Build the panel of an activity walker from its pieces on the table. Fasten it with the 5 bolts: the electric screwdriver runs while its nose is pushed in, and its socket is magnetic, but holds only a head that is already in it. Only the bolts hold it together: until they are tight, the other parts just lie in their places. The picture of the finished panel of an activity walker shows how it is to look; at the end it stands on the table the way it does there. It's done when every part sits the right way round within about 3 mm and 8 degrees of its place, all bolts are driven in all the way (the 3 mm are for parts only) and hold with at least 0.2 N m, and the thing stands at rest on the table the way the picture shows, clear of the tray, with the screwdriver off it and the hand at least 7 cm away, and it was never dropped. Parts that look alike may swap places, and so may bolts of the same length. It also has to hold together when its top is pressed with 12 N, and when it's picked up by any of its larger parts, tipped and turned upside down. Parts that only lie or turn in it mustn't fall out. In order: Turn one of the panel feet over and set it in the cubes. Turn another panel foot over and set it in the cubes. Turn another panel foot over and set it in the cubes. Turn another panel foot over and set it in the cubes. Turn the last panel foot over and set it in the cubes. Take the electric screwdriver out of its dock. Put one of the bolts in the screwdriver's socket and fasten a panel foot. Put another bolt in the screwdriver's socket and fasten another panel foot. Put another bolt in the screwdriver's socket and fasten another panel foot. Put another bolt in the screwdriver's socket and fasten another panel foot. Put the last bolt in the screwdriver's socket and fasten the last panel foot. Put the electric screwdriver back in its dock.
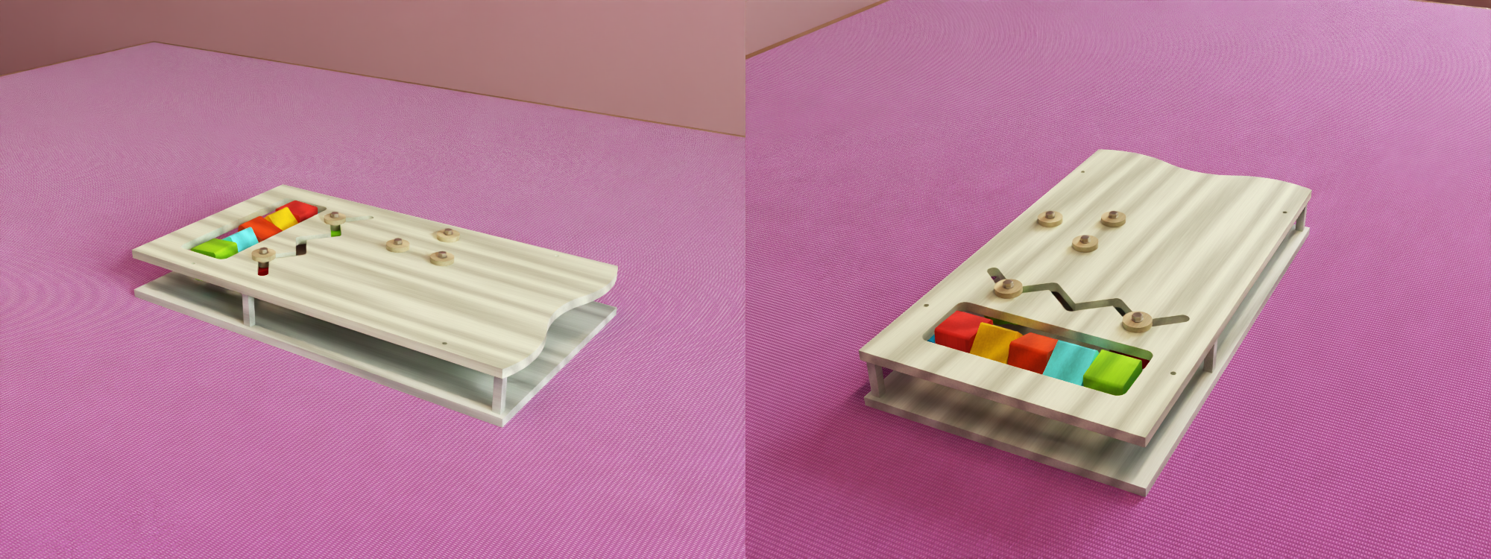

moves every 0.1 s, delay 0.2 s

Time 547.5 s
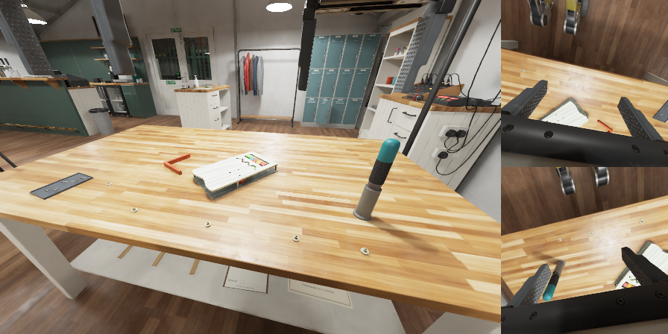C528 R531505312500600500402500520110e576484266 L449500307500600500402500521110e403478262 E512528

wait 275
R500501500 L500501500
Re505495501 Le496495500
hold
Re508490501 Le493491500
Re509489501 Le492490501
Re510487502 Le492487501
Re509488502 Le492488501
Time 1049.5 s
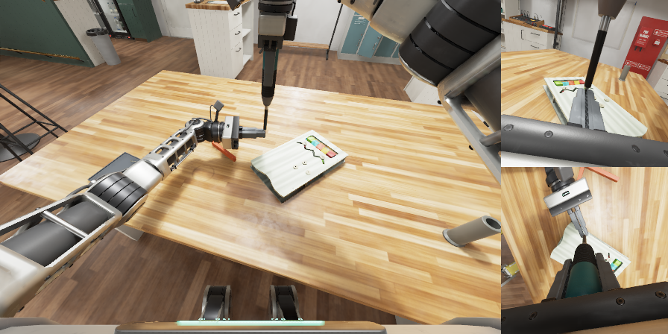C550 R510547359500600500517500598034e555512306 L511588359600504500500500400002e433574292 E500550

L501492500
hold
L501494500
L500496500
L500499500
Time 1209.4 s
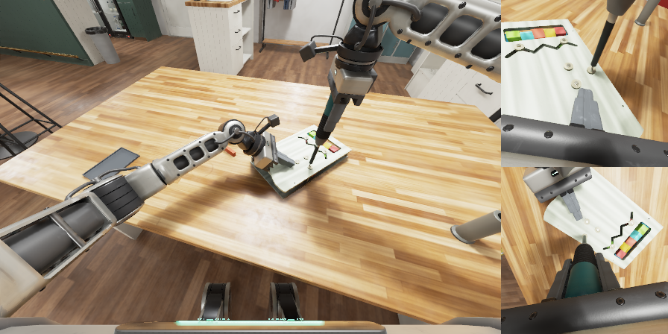C550 R545563336499600501517499599034e601523292 L532601338583556500500500400000e432574292 E500550

R502506500
R503506500
R503506501
hold
R501507501
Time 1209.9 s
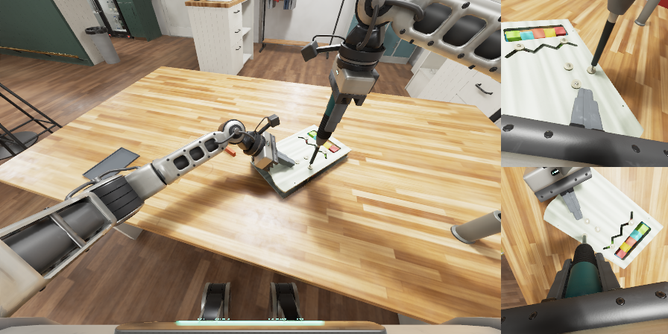C550 R545563336499600502517499599034e601524291 L532601338583556500500500400000e432574292 E500550

hold
R499507500
R499508499
hold
R502507499
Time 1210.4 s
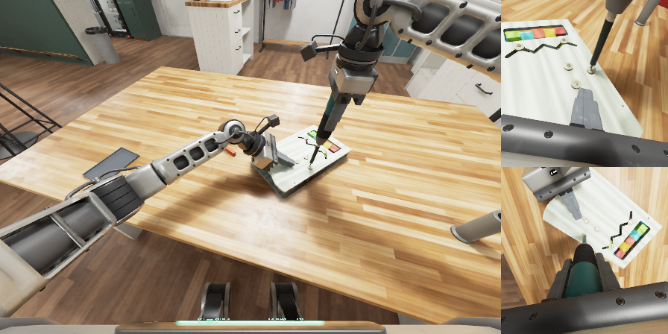C550 R545563336500600502517498598034e601523292 L532601338583556500500500400000e432574292 E500550

R502507500
R502506500
R501505500
hold
R501506500
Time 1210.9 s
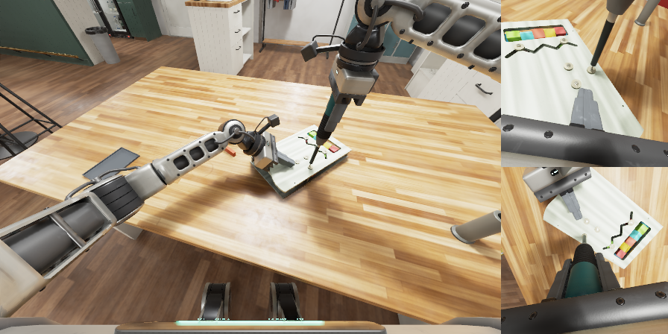C550 R545563336499600501517499598034e601523291 L532601338583556500500500400000e432574292 E500550

R501506500
hold
hold
hold
hold
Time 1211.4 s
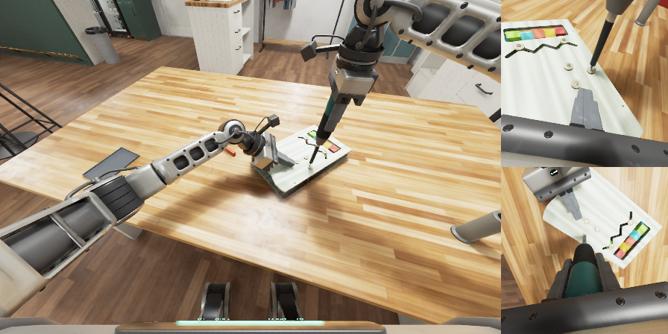C550 R545563336499600502517498598034e601523291 L532601338583556500500500400000e432574292 E500550

hold
Re495525505
R501507500 Le500500499
Re498511502
R501506500
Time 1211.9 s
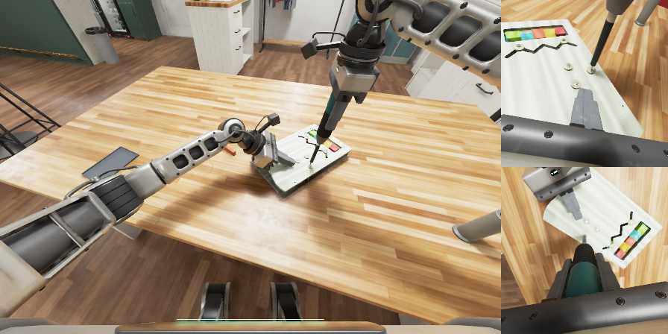C550 R545561336499600502517499598034e600525292 L532599338583556500500500400000e432573292 E500550

hold
R501503500
R500500500e500494500
R500498500 Le500500500
R500497500e500491500
